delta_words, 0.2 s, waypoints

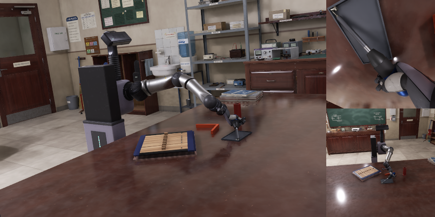R 370 470 1740, 98 10 -19, -4 95 30, 0, tips 12 50 97, 17 40 99, 4 30 99, -9 39 95. Base. Camera 526, -2 20 98, 99 11 0

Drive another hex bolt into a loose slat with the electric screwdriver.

R left 2 near 4 cw 1t509512494i500499500m500498499r500499500 B500500499
